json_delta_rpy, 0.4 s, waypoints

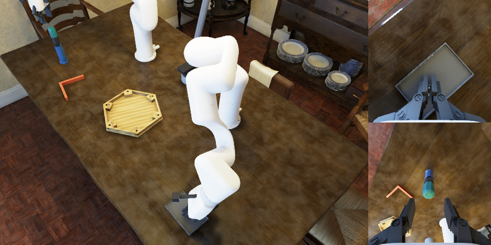R 451 -603 285, 1 0 -100, -80 -60 0, 56. L 522 565 41, 34 -31 -89, -68 -74 0, 6. Camera 828 887 1084, -42 -48 -77, -75 66 0

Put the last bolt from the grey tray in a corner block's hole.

{"right": {"position": {"x": 0.0, "y": -0.4, "z": 0.2}, "rotation": {"roll": 0.3, "pitch": -0.1, "yaw": 0.1}}, "left": {"position": {"x": 0.1, "y": 0.3, "z": -8.5}, "rotation": {"roll": 0.0, "pitch": 0.1, "yaw": -6.0}, "grip": 0.24}}
